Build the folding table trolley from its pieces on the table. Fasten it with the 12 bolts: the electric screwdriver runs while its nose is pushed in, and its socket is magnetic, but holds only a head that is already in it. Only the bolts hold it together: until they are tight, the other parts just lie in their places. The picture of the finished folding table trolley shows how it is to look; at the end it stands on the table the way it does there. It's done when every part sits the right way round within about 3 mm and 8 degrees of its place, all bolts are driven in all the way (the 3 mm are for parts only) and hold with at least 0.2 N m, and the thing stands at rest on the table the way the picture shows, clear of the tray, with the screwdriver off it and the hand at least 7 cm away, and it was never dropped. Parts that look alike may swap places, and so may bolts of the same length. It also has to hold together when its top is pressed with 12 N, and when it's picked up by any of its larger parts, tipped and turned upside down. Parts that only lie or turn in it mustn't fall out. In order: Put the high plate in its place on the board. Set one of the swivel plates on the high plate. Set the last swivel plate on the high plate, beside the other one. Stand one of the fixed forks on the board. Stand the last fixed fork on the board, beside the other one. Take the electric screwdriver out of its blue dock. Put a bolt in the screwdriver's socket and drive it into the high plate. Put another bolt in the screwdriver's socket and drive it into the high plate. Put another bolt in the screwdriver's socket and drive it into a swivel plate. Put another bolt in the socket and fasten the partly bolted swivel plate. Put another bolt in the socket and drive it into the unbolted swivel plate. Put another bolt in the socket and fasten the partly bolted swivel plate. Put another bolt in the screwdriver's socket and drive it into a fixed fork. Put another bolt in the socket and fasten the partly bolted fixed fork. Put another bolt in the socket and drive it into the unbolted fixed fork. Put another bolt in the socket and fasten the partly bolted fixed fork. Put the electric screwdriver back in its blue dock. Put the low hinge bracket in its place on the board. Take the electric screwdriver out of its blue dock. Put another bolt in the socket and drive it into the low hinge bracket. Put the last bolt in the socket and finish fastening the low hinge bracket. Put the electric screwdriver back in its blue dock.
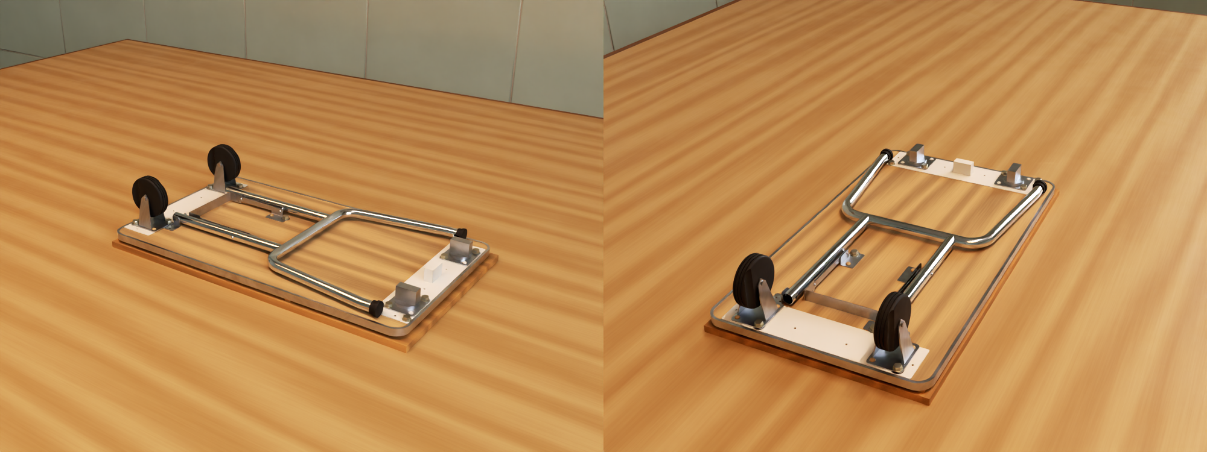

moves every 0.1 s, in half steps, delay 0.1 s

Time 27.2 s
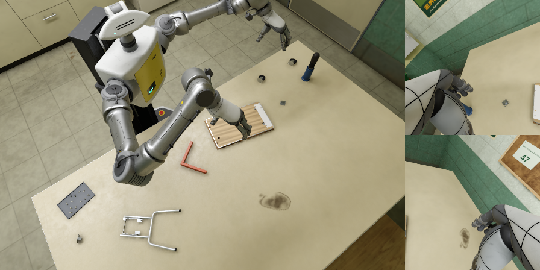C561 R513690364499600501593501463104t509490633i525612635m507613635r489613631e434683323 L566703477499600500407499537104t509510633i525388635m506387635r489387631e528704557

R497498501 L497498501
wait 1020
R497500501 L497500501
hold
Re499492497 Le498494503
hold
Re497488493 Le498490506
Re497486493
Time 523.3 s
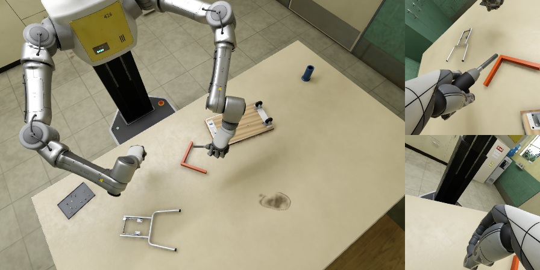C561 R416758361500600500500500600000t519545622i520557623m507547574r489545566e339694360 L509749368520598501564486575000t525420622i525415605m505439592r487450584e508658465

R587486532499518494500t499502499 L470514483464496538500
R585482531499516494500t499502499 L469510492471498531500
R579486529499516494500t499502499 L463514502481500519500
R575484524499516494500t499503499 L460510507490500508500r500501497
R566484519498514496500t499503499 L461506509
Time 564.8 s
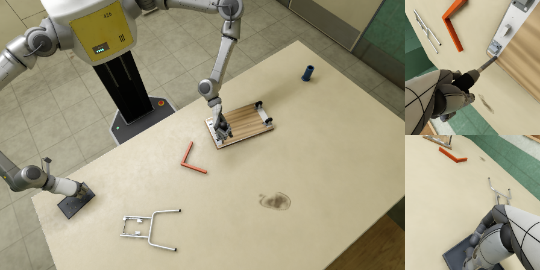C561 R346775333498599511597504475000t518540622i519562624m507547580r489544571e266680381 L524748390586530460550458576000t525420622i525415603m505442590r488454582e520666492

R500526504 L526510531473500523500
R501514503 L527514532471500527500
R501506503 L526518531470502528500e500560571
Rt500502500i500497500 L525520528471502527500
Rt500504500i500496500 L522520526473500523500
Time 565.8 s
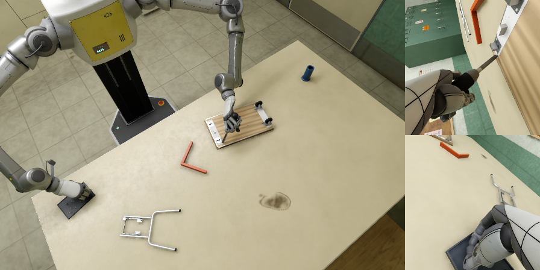C561 R347780333498599511597504475000t518543622i520557623m507547580r489544571e268685381 L533755400575540447556505583000t525419621i525415603m505442590r488454582e521686519

R499500502m500500497r500500497 L501490503
R499500502m500500497r500501497
Rm500500497
hold
Rr500500499
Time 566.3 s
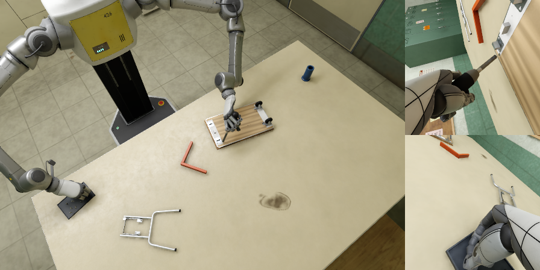C561 R347780333498599510597504475000t519544622i520556623m507547575r489545566e268685381 L534753400575540447556505583000t525419621i525415603m505442590r488454582e521685520

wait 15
Rt500503499
hold
hold
hold
hold
hold
hold
hold
hold
hold
Ri500499500
hold
hold
hold
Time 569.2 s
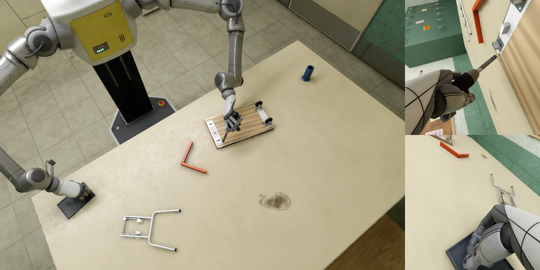C561 R346780333498599510597504475000t519544622i520556623m507547574r489544566e268685381 L533753400575540447556505583000t525419621i525415603m505442590r488454582e521685520

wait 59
R499486502 L500484504
R501464503 L504464509
R514450511495486497500 L488448507
R534448522491464492500 L459446497501498503500e508462488
R556460531490448489500 L433456483503494507500
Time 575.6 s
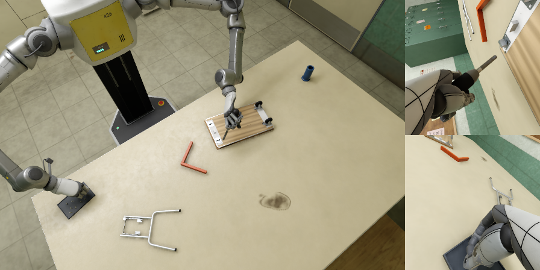C561 R348774334498600509598503479000t519544622i520557624m507547574r489544566e267681381 L533747401575540447556505582000t525419621i525415603m505442590r488454582e522681522

R572476539489442488500 L416472472505494510500
R584486544489440488500 L409486468509494515500e499486438
R586490548489440488500 L408496470511494519500
R584492547489442488500 L408500470513496525500e494488427
R584496547489442488500 L408502470516496531500
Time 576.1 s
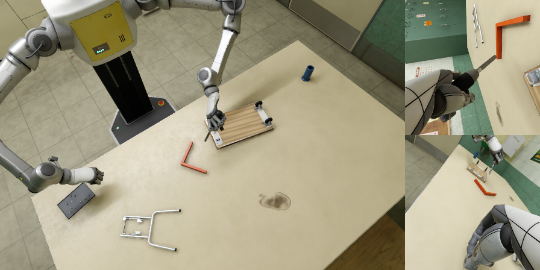C561 R367768344507600499595493532000t519544622i520557624m507547574r489544566e274688376 L511742394572551453551505586000t525419621i525415603m505442590r488454582e523675509

R584498544489444488500 L409504468518496535500
R584498544489446488500 L409508468519496541500
R584498547490446489500 L412512470521496545500e483480430
R584496544490446489500 L418512472523496546500
R582496543489446488500 L428514475520496543500
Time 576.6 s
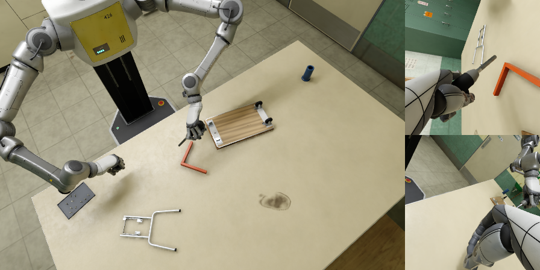C561 R391768356520598495564490576000t519544622i520557624m507547574r489544566e293698369 L486746385552579468546506589000t525419621i525415603m505442590r488454581e519671490

R580494542488446490500i500498499 L436518481517498540500
R578490541489448491500 L448518485511498528500
R575488538489452491500 L456518491505500515500
R569486532489458491500 L464518496
R561486527491462492500 L472512499
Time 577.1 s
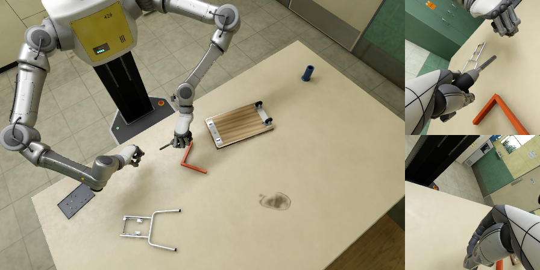C561 R413767366532595499518495598000t519544622i520557624m507547574r489544566e317702364 L469752380527594481542506591000t525419621i525415603m505442590r488454581e515672479

R551482523494468494500 L481506500
R542476520495476497500
R530476512497488498500
R521476508498496499500
R511482505
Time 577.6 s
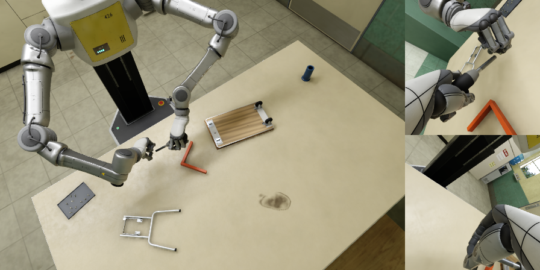C561 R426762372537593503492500600000t519544622i520557624m507547574r489544566e333701362 L465755380526595481542507590000t525419621i525415603m505442590r488454581e514675477

hold
R499496502t500502499
Rt500502499
R499498502t500502499
Rt500502499
Rt500502499
Rt500502499
Rt500502499
Rt500502499
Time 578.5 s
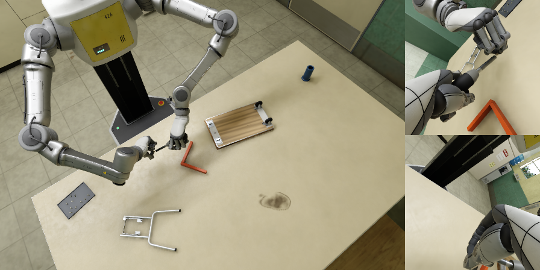C561 R428760372537593502492501600000t519544622i520556623m507547574r489544566e334700362 L465755380526594481542507590000t525419621i525415603m505442590r488454581e514675477

Rt500502499
Rt500502499
Rt500502499
Rt500502499
Rt500502499
Rt500502499
Rt500502499
Rt500502500
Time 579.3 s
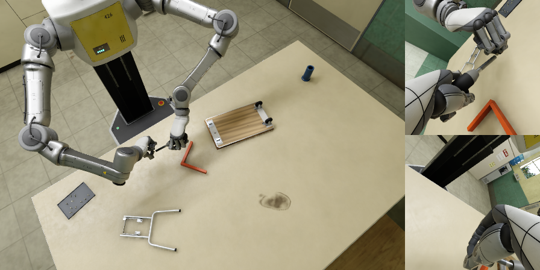C561 R428760372537593502492501600000t519544622i520556623m507547574r489544566e334700362 L465755380526594481542507590000t525419621i525415603m505442590r488454581e514675477

Rt500502500
Rt499502500
Rt500502499i501497499
Rt500503499
Rt500503499
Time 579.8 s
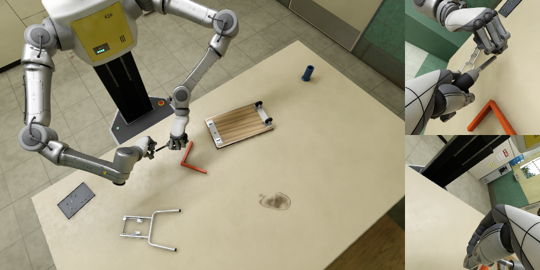C561 R428760372537593502492501600000t519544622i520556623m507547574r489544566e334700362 L465755380526594481542507590000t525419621i525415603m505442590r488454581e514675477

Rt500503499
Rt500503499
Rt500503499
Rt500503499
Rt500503499
Rt500503499
Rt500503499
Rt500503499
Rt500503499
Rt500503499
Rt500503499
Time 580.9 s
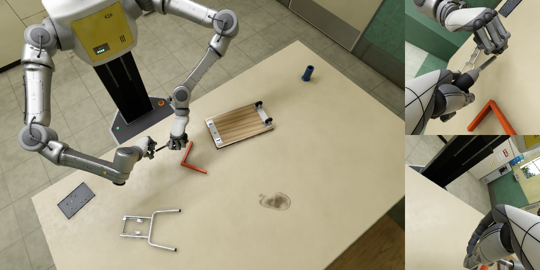C561 R428760372537593502492501600000t519545623i520556624m507547574r489544566e334700362 L465755380526594481542507590000t525419621i525415603m505442590r488454581e514675477

Rt500502499
hold
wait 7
Ri500498499
hold
hold
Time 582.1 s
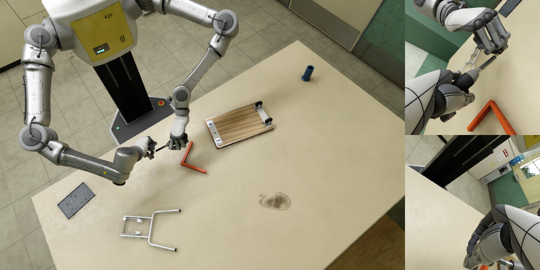C561 R428760372537593502492501600000t519545623i520556624m507547574r489544566e334700362 L465755380526594481542507590000t525419621i525415603m505442590r488454581e514675477

hold
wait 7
R503496502498498499500
R508496503498496499500
R508496503
R505496503
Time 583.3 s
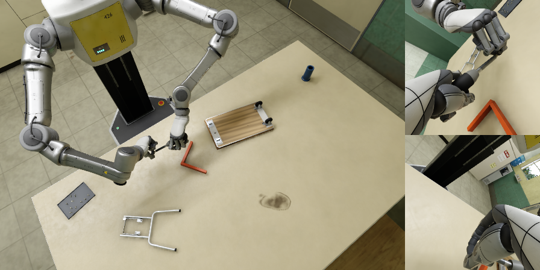C561 R429760372537593503490501599000t519545623i520556624m507547574r489544566e335699362 L465755380526594481542507590000t525419621i525415603m505442590r488454581e514675477

R503494502
R502494504
hold
R501496503
R501496503
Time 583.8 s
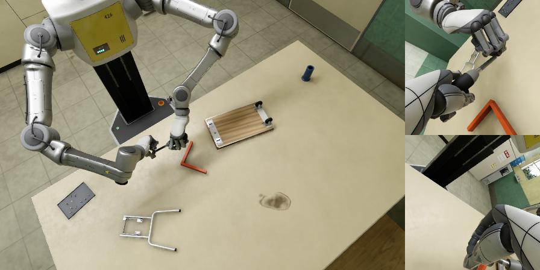C561 R430759372537593502490501599000t519545623i520556624m507547574r489544566e336699362 L465755380526594481542507590000t525419621i525416603m505442590r488454581e514675477

R502496504 Lr500500496
R502496504
R501494503497502501500 L498496503502498501500
R501494503487508499500 L496496507512492503500e490468475
R500496504474516496500 L494494510525484506500
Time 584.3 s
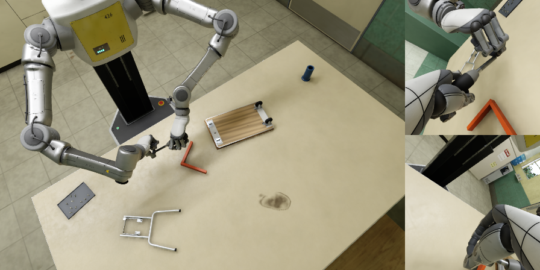C561 R430759372537593500491503600000t519544623i520556624m507547574r489544566e336699361 L465755380526595483541505591000t525419621i525416603m505442590r488454581e514675477

R498498506469518492500t500503498 L492492512530482505500
R497500508469518492500 L491492513532480506500
R499496509469518492500 L494488513532480506500m500501496
R499496509471518493500 L494488513532480506500
R499498509471520493500 L492488512532480506500
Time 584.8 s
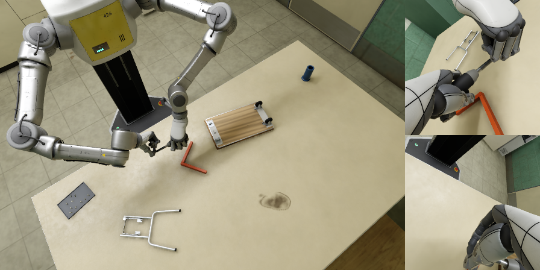C561 R431759373540586467509532594000t519544622i520556624m507547574r489544566e330692359 L463754384521597514525481595000t525419621i525416603m505442590r488455581e509660466

R500498507471520493500 L492488512530480505500
R499500509470518495500 L494486510530482505500
R499498509473516494500t500503499 L492486509529482507500e464470460
R498500506483510496500i500497498 L494490506518488505500
R496500502494504498500
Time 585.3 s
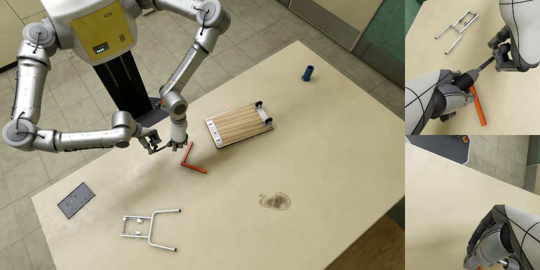C561 R431759373536571440527554580000t519544622i520557624m507547574r489544566e331686358 L461752388510590542511457589000t525419621i525416603m505442590r488455581e500649456

R493502503
R492502502
R493502500 L498496503
R493502500
R491504499
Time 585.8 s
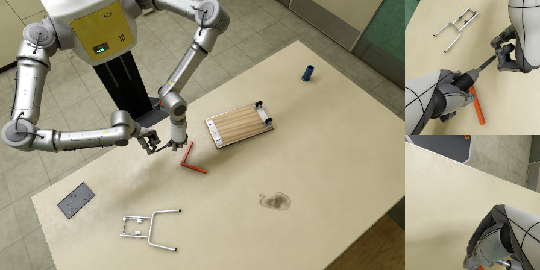C561 R429760373536571439528555579000t519544622i519557624m507547574r489544566e330686358 L461752388510589544510455589000t525419621i525416603m505442590r488455581e499648455

R493504500
R494502501
Rt500503499
hold
hold
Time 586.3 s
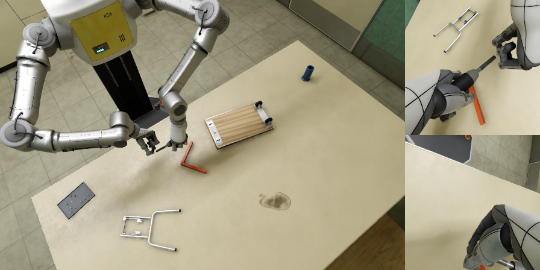C561 R428761372536571439528555579000t519544622i519557624m507547574r489544566e328687358 L461752388510589544510455589000t525419621i525416603m505442590r488455581e499648455

Rt500503499
Rt500503499
Rt500503499
Rt500503499
Rt500503499
Rt500503499
Rt500503499
Rt500503499
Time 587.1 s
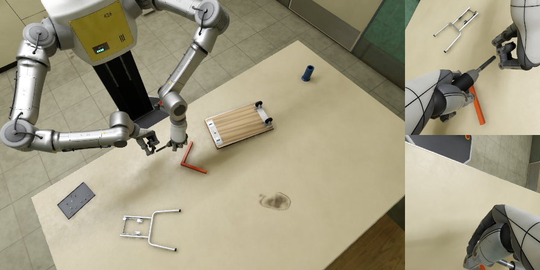C561 R428761372536571439528555579000t519544622i519557624m507547574r489544566e328687358 L461752388510589544510455589000t525419621i525416603m505442590r488455581e499648455

Rt500503499
Rt500503499i501496498
Rt500503499
Rt500503499
Rt500503499
Rt500503499
Rt500503499
Rt500503499
Rt500503499
Rt500503499
Rt500503499
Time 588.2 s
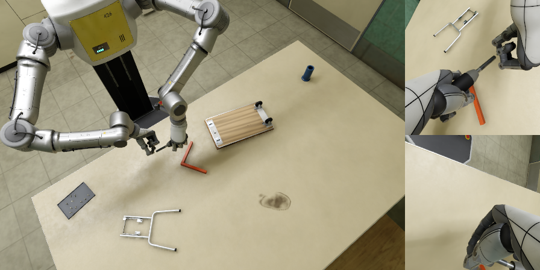C561 R428761372536571439528555579000t519544623i520556624m507547574r489544566e328687358 L461752388510589544510455589000t525419621i525416603m505442590r488455581e499648455

Rt500503499
Rt500503499
Rt500503499
Rt500503499
Rt500503499
Rt500503499
Rt500503499
Rt500503499
Rt500503499
Rt500503499
Rt500503499
Rt500503499
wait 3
R501498503
R505498503
R508496503
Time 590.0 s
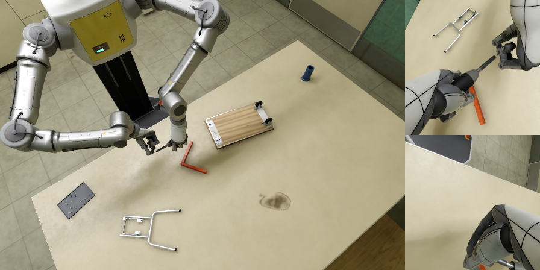C561 R428761372536571439528555579000t519544623i520556624m507547574r489544566e328687358 L461752388510589544510455589000t525419621i525416603m505442590r488455581e499648455

R510494504
R510492504498498499500
R508492503
R505494503
R502496504
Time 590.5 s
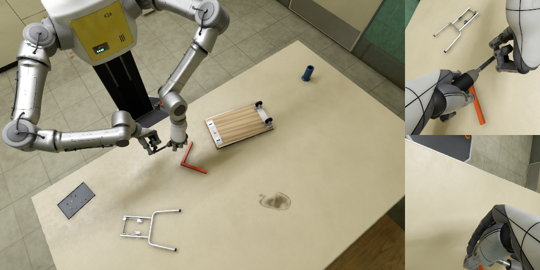C561 R430760372537570439527555579000t519544623i520556624m507547574r489544566e330687358 L461752388510589544510455589000t525419621i525416603m505442590r488455581e499648455

R502496504
R502496504
hold
R501494503
hold
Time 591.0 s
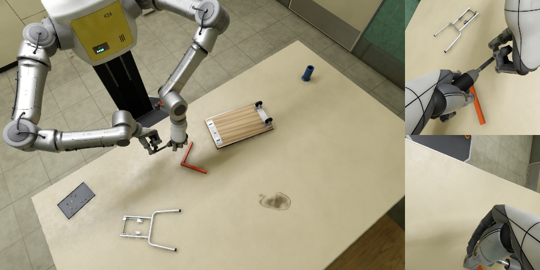C561 R431759372537570439527555579000t519544623i520556624m507547574r489544566e331687358 L461751388510589544510455589000t525419621i525416603m505442590r488455581e499648455

Lm500501497
R502498504502500501500 L499498502497502498500
R501496503512492503500 L504502498486510496500
R500494500525484506500 L505506496475516494500
R501496498529482507500t500503499 L506508494471518493500r499500496
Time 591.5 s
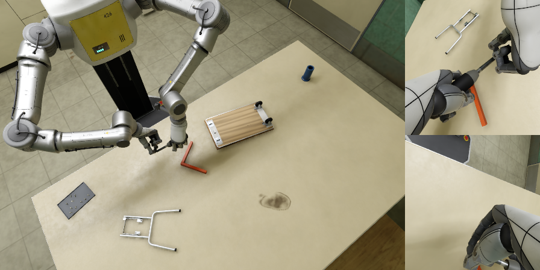C561 R431759373537573442524552582000t519544623i520556624m507547574r489544566e331686358 L462752387512591539512459591000t525419621i525416603m505442590r488455581e500649456

R502496497530482505500 L506506494468520494500
R502500494532480506500i500497499 L506506494468520494500
R500500496531480508500 L504506493468520494500
R501498498529482507500 L504506493468520494500
R501498498529482507500 L503504492468518494500
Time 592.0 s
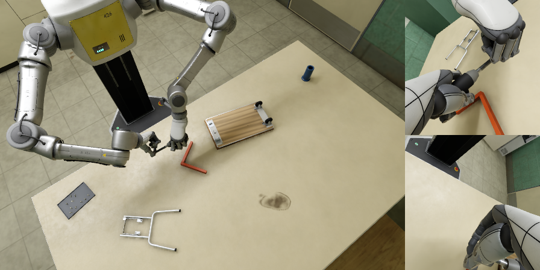C561 R431759372540588473505527596000t519544623i520556624m507547574r489544566e331692359 L464754383523597509528485595000t525419621i525416603m505442590r487455581e508659465

R501498498529480507500 L503504492468518494500r500500496
R501498498527482506500t500504499i501496498 L504502490470518495500i500506498m500501496
R500498500517490504500 L503502495481512497500
R496502502
R493502503
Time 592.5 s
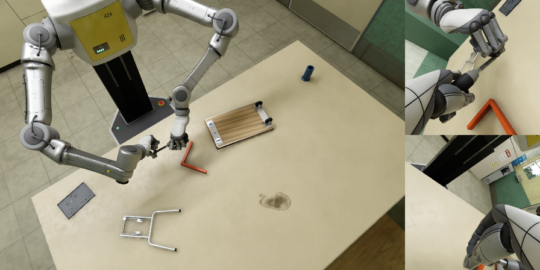C561 R431759372537593502489502599000t519545623i520556624m507547574r489544566e338697361 L465755380527594481542507591000t525419621i525416603m505443590r487455581e513673476

R490504501
R491504499 L499496502500500500500
R491504499
R490504501
R492502502t500502499i500498499
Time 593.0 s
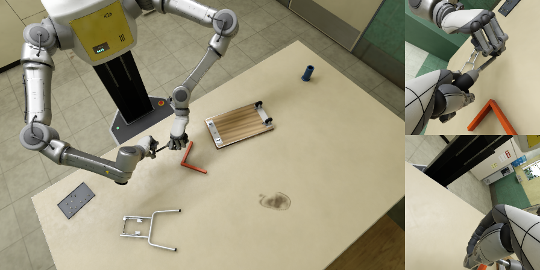C561 R429760372537593502489502599000t519545623i520555624m507547574r489544566e336698361 L465755380527594480542507590000t525419621i525416603m505443590r487455581e513674476

R494500501m500500502r500500501
Rr500500502
Rt500503499m500500502
Rr500499502
Rm500500501
Rr500500501
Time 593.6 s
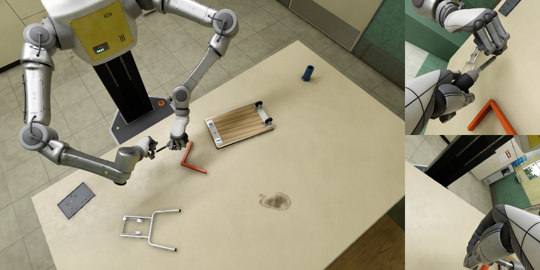C561 R429760372537593502489502599000t519545623i520555624m507547577r489544569e336698361 L465755380527594480542507590000t525419621i525416603m505443590r487455581e513674476

hold
hold
Rm500501501
hold
hold
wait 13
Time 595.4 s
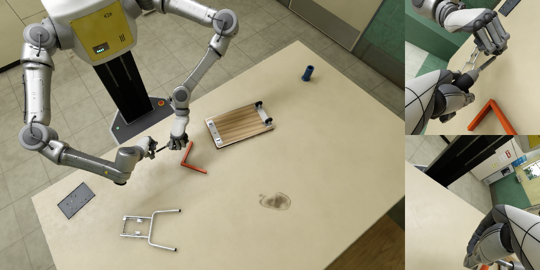C561 R429760372537593502489502599000t519545623i520555624m507547577r489544569e336698361 L465755380527594480542507590000t525419621i525416603m505443590r487455581e513674476

hold
hold
hold
hold
hold
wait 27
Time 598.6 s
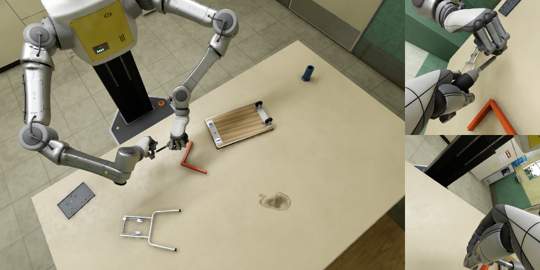C561 R429760372537593502489502599000t519545623i520555624m507547577r489544569e336698361 L465755380527594480542507590000t525419621i525416603m505443590r487455581e513674476

hold
hold
hold
hold
hold
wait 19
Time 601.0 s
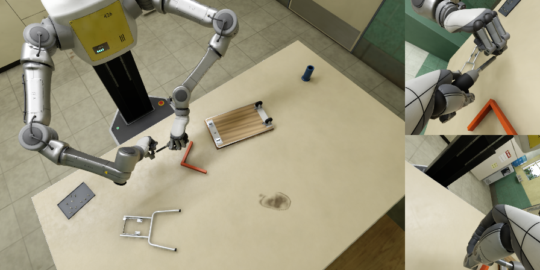C561 R429760372537593502489502599000t519545623i520555624m507547577r489544569e336698361 L465755380527594480542507590000t525419621i525416603m505443590r487455581e513674476

hold
hold
hold
hold
hold
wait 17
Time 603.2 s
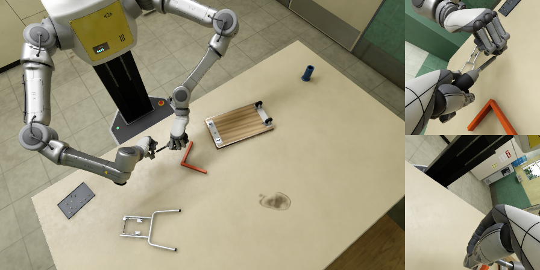C561 R429760372537593502489502599000t519545623i520555624m507547577r489544569e336698361 L465755380527594480542507590000t525419621i525416603m505443590r487455581e513674476

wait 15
R490494501t500502499i500499499 L508490505e501482498
R471484498t500499499i500502499m499500501r500500501 L525476509500500500500
R452478490500492504500t499495499i499505500m499500502r500499502 L542464520500504493500
R436474481497478512500t499494500i499506501r500499502 L554456534499512480500
R429476474495464518500m500500502r500500502 L559452545496518469500
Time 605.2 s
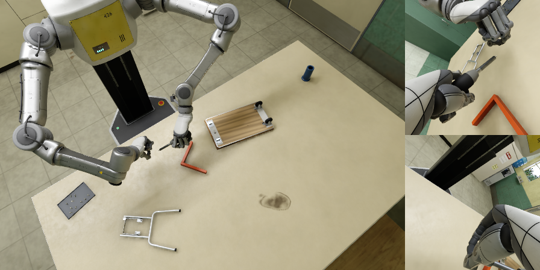C561 R423758370536593502487502599000t519544622i520557623m507547578r489544570e331695360 L470751382529594480543506590000t525419621i525416603m505443590r487455581e515668479

R424480470493456522500i500502500 L560456555496522462500
R422482467489452524500 L558460561497526456500
R420484465488450523500 L557458567497528453500
R418488462489450521500 L554460572496530450500
R416490461488450519500 L556466576495530445500e509464568
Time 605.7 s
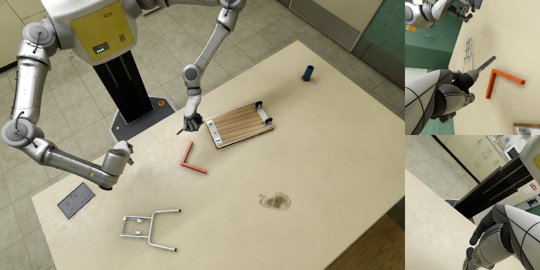C561 R401753362517598506449504586000t518540622i519561624m507547580r489544572e331684357 L488739396555576467561490578000t525419621i525416602m505443590r487455581e521654494

R416492461488450516500 L554478575495530445500
R414496459487450513500 L547492568496530447500
R414498459486448510500 L539510558497526453500
R415498458487446509500 L528528546497522460500
R415500455490446505500 L516540531498516473500
